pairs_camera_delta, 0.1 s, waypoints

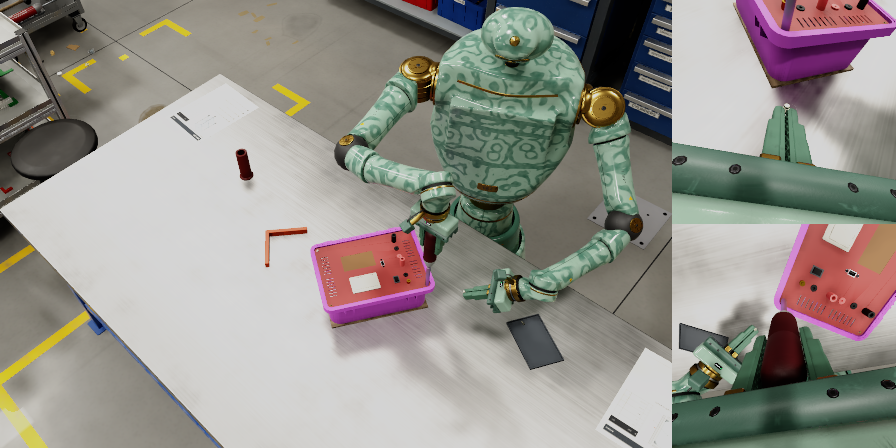R 239 53 1561, 5 64 76, -74 -49 46, 35. L 361 191 1693, -77 17 62, 32 -74 60, 2. Base. Camera 1521, -6 -64 -76

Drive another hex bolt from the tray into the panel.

R: position x=+0 y=+1 z=+1 rotation rx=+0.0 ry=+0.4 rz=+0.0 grip=-12 | L: position x=+1 y=+0 z=+0 rotation rx=-0.4 ry=+0.3 rz=+0.0 grip=-2 | base forward=+0 left=+0 turn_left=+0.0
